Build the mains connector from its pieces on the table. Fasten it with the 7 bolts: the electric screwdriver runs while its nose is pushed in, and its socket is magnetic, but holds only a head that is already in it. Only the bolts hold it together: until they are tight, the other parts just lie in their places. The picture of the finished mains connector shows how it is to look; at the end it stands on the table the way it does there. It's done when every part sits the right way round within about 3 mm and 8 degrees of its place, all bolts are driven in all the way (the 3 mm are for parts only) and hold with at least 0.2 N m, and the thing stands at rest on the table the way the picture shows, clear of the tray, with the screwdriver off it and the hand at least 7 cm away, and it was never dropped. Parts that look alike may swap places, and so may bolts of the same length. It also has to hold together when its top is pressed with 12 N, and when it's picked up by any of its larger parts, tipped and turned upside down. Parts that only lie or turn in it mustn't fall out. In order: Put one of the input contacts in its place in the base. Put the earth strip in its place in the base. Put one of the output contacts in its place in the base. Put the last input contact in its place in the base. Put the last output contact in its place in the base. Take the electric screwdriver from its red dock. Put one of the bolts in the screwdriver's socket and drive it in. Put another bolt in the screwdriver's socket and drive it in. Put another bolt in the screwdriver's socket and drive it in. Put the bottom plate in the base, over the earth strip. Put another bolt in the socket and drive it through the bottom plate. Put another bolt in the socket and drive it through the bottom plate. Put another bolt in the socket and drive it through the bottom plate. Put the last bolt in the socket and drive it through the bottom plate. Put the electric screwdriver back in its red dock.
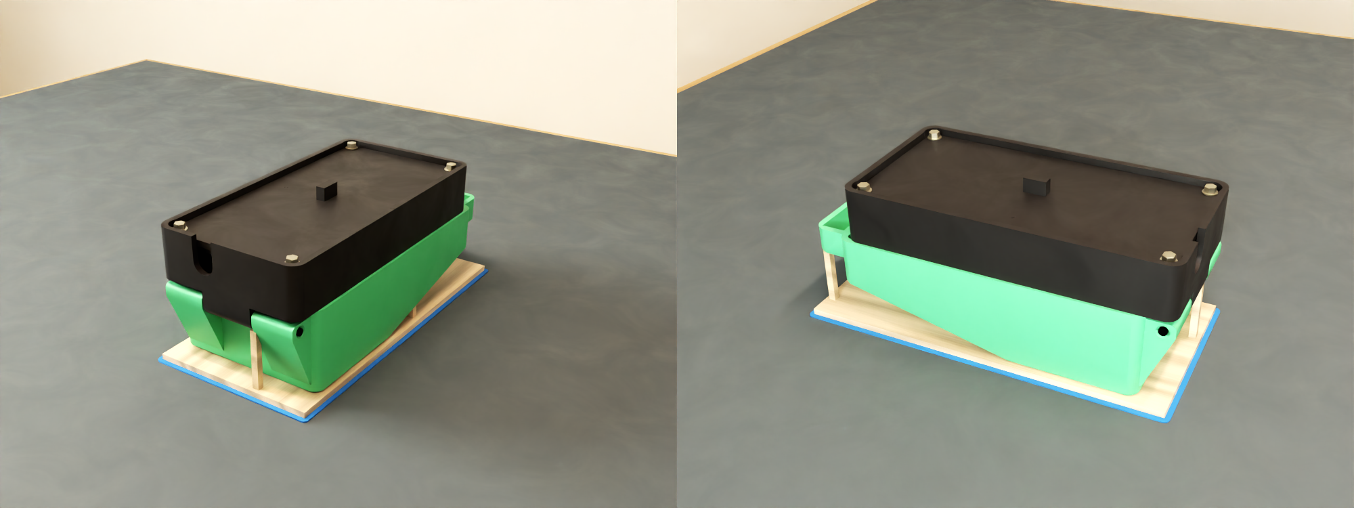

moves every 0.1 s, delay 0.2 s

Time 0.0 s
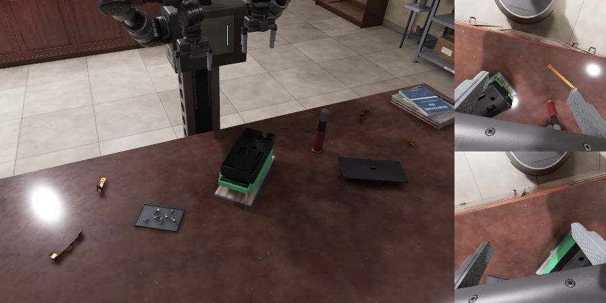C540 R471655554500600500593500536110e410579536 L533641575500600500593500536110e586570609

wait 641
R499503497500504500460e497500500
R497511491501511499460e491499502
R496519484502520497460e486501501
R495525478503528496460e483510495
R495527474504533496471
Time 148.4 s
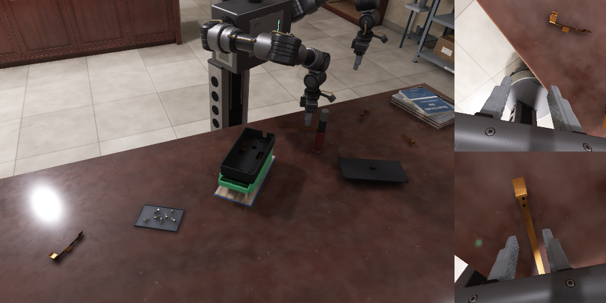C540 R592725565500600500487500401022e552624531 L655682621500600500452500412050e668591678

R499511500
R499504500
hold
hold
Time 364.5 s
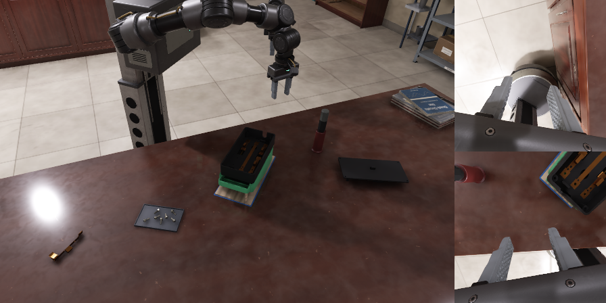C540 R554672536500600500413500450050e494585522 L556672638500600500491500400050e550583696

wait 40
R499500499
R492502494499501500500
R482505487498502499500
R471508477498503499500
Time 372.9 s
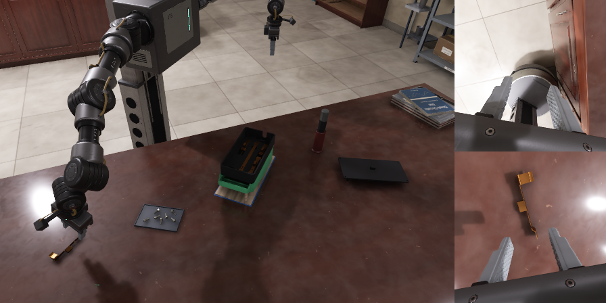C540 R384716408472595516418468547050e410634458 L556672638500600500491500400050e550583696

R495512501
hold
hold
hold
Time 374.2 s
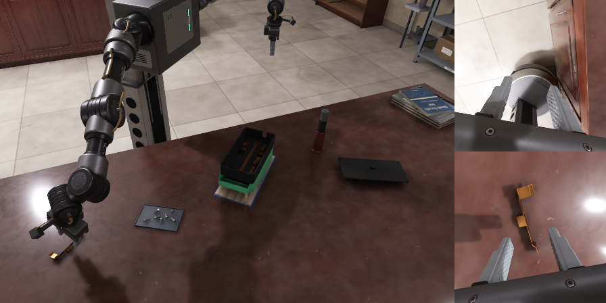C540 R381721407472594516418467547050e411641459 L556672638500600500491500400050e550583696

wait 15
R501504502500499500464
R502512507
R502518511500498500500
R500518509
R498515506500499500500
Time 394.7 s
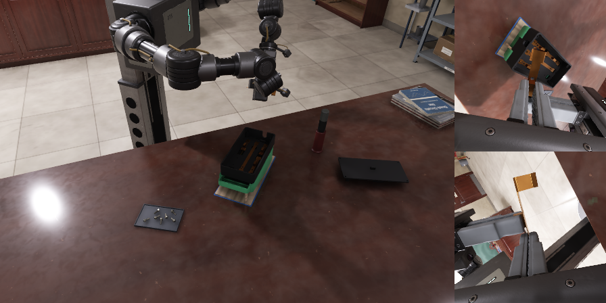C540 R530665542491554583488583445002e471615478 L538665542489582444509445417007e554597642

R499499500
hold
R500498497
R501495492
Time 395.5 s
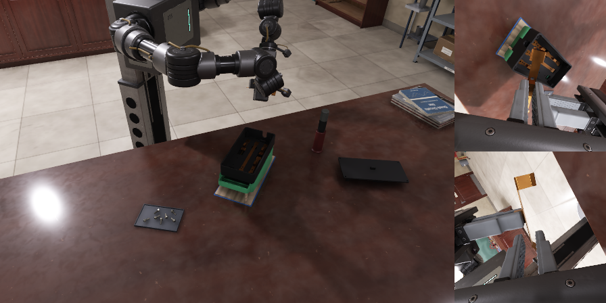C540 R531662537491554583488583445016e471611478 L538665542489582444509445417007e554597642

R501493489
R500497495
hold
hold
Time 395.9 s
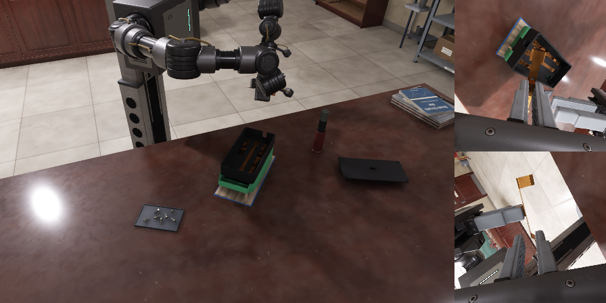C540 R531659532491554583488583445016e471607479 L538665542489582444509445417007e554597642

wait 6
R499500499500501500500 L499500498 B500500494
R495500494500502500500 L495500493500502500500 B500500482
R488500485500504500500 L489500485501504500500e494496484 B500500467
R481500478500505500500 L482499477501506500500 B500500454
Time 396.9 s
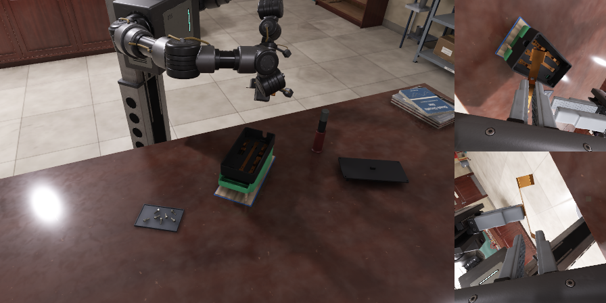C540 R529659530493555583486582445016e467607477 L536665539488582444507445417007e554597638

R477499475500506499500 L479499474500506499500 B500500442
R476500478500506499500 L478500477500506500500 B500500433
R479499484500506500500 L480499483500505500500 B500500426
R482499490500504500500 L484499488500504500500 B500500423
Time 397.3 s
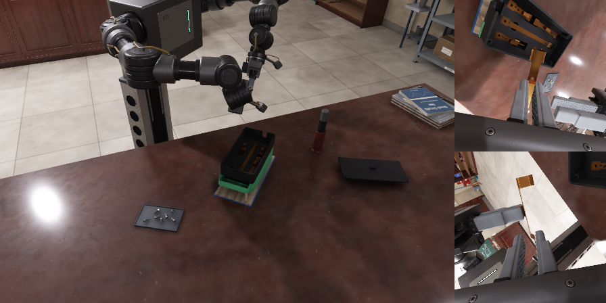C540 R505659506513555583475582450016e432609466 L514665514475582449487445417007e550597609

R488499494500503500500 L489499493499503500500 B500500422
R493499497 L494500497 B500500423
R499500500 L498500500 B500500428
R505499503500499500500 L505500503500499500500 B500500435
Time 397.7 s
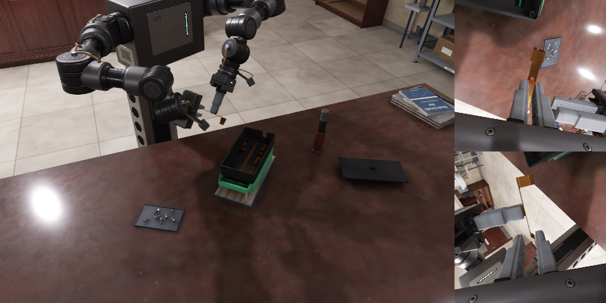C540 R472659488535555576462583458016e390611467 L483665494462582458466445424007e541597577

R512500505500498500500 L511499506500498500500 B500500444
R518499506500496500500 L517499507500496500500 B500500457
R525500507500495500500 L524499509500495500500 B500500469
R529500508500494501500 L529500510500494500500e520496515 B500500484
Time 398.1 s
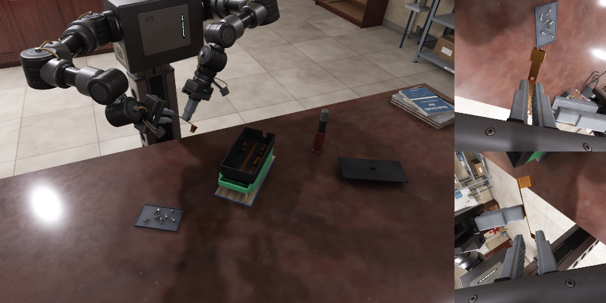C540 R454659483545554571457583464016e370610474 L465665487457582463455445429007e535597559

R532500509500493501500 L531500511500494500500
R529499509500494500500 L528500510500494500500
R522499507500496500500 L521499508500496500500
R511500504500498500500 L510500505500498500500
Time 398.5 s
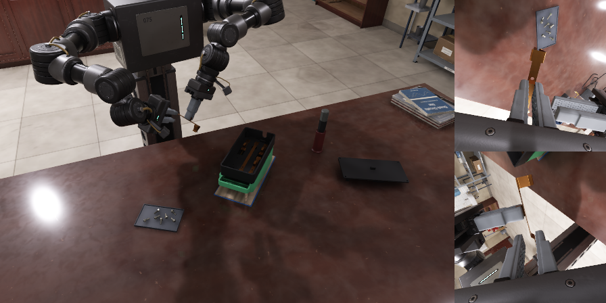C540 R462659485541554573458583462016e381608475 L472665489459582461459445427007e542596562

L502500502500499500500
hold
hold
hold
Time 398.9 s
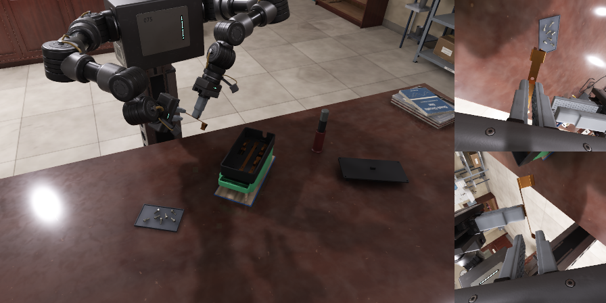C540 R464659486539554574459583461016e385607476 L475665490460582460461445426007e544596564

hold
hold
hold
hold
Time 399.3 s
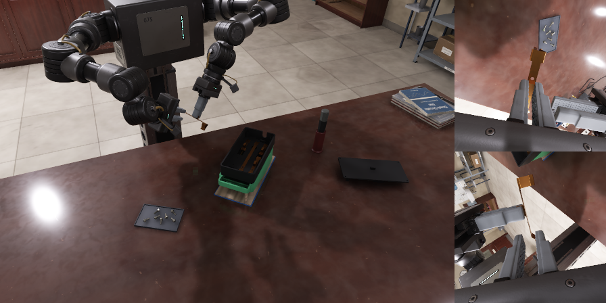C540 R465659486539554574459583461016e385607476 L475665491460582460461445426007e544596564

hold
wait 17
R500500500500500500534
R496500498499500501500 L507504499503496501500
R490501496498501503500 L515510498508490502500
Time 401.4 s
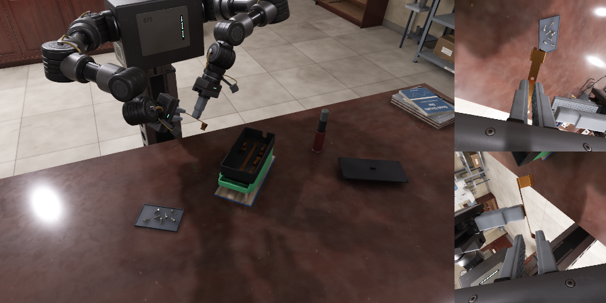C540 R465659486539554574459583461016e385607476 L475665491460582460461445426007e544596564

R483505495496503506500 L522515498513483502500
R477511496494504509500 L525517499516477503500
R473516498492506512500 L524516499517474502500
R471519499490508515500 L523515499517473502500
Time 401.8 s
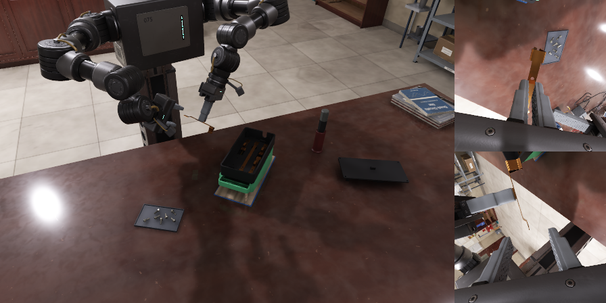C540 R459661484537561570452577459050e380606476 L483671490465587465480457412007e544599563

R471520500488509517500 L522514498517472501500
R471520500487510517500 L522514498517471500500
R472519499487511517500 L521513498515471499500
R472519499486512517500e484488503 L521513499514471499500
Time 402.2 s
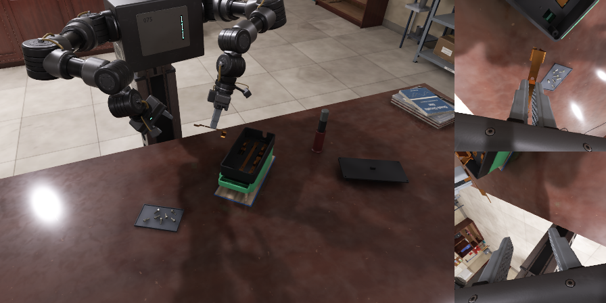C540 R447669484530578555432558456050e370605476 L492677489474593475517479404007e540601560

R472518499485512516500 L521514499513471498500
R473517499485513515500 L522516500513470497500
R472519499485513514500e490493503 L522517500512470496500
R471519499485513513500e493487504 L521517499511470495500e477502488
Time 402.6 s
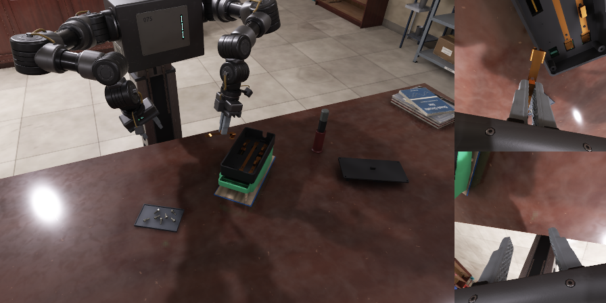C540 R436677483519592534414532460050e364602477 L501682489485598485554496416007e534604555

R471519500485512512500 L522520499511470495500e474501487
R474516500486511510500 L523521498509470494500
R475515500488510508500 L520526498507475495500e476515488
R477514500490508506500e497497502 L514530498505483496500
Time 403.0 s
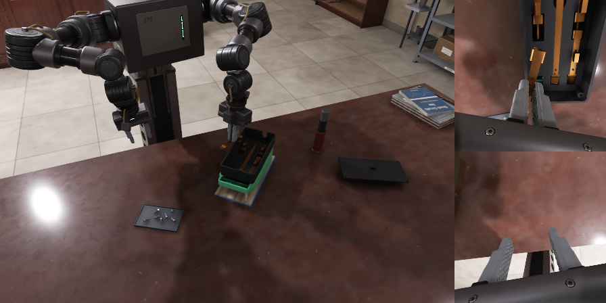C540 R425684483507599512405511471050e361598478 L509690488495600496584502445007e524606550

R481512500493506505500 L508528498502491497500
R486508501495504503500e501492501 L503522500
R492505501497503502500 L501514501
R497501501
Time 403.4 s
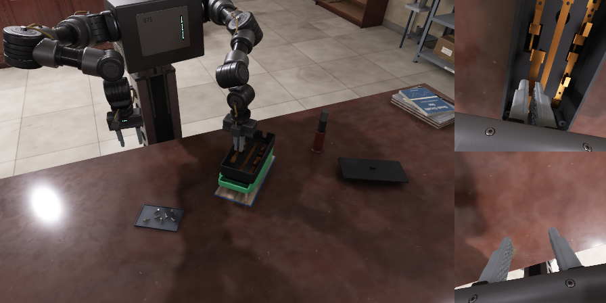C540 R417689483501600501402501480050e360597478 L513701488500600500592500460007e519613547

hold
hold
hold
hold
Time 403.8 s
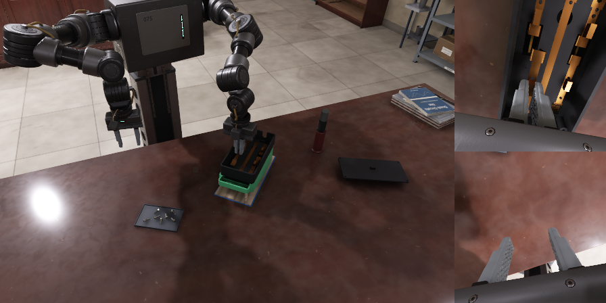C540 R416690483500600500402500481050e360597478 L513702488500600500592500460007e519614547

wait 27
L499500500
L498502501
L496504502501500500500
L496505502
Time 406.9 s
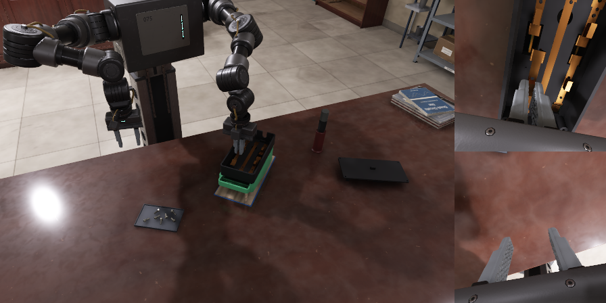C540 R416690483500600500402500481050e360597478 L513703488500600500592500460007e519614547

L496504501
L497504501
L496505502
L497506502
